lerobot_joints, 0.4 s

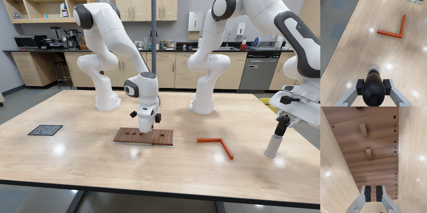R joints 33 24 14 132 -14 25 -21, 411 34 73, 1 1 -100, -98 19 -1, 9. L joints 4 14 -45 130 45 63 -140, 482 611 182, 19 -50 -85, -94 -35 0, 33. Camera 1050 144 532, -88 -8 -46, -9 100 -1
{"right_j1.pos": 32.7, "right_j2.pos": 24.1, "right_j3.pos": 14.2, "right_j4.pos": 131.5, "right_j5.pos": -13.9, "right_j6.pos": 25.0, "right_j7.pos": -20.6, "right_grip.pos": 11, "left_j1.pos": 4.1, "left_j2.pos": 13.6, "left_j3.pos": -44.9, "left_j4.pos": 129.6, "left_j5.pos": 45.4, "left_j6.pos": 62.9, "left_j7.pos": -139.8, "left_grip.pos": 41}

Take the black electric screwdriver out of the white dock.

{"right_j1.pos": 27.0, "right_j2.pos": 16.8, "right_j3.pos": 11.0, "right_j4.pos": 143.2, "right_j5.pos": -9.4, "right_j6.pos": 20.4, "right_j7.pos": -15.7, "right_grip.pos": 29, "left_j1.pos": 4.1, "left_j2.pos": 13.6, "left_j3.pos": -44.9, "left_j4.pos": 129.6, "left_j5.pos": 45.4, "left_j6.pos": 62.8, "left_j7.pos": -139.8, "left_grip.pos": 2}
